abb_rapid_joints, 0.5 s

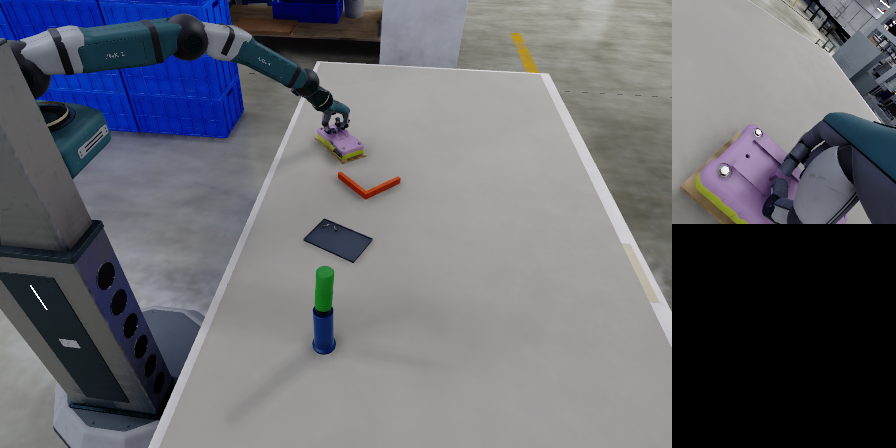R joints 48 84 43 16 2, 580 -558 802, 2 1 -100, 65 -76 1, 0, tips 19 35 106, 19 54 108, 7 45 64. Torso joints 710. Base. Camera -704 -733 1551, 74 10 -66, 14 -99 0
MoveAbsJ [48.2,84.0,42.8,16.0,1.9], vmax, fine, tool0;
g_MoveTo 0.0;
Set_thumb [18.8,34.8,106.1];
Set_index [18.8,53.7,108.1];
Set_middle [6.7,45.2,63.5];
Set_torso [710.3];
Set_base [0.0,0.0,0.0];

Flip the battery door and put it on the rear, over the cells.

MoveAbsJ [48.2,85.3,40.2,17.4,1.9], vmax, fine, tool0;
Set_thumb [18.5,38.2,104.7];
Set_index [19.3,50.5,106.7];
Set_middle [6.7,44.2,64.5];
Set_base [-0.1,0.0,0.0];
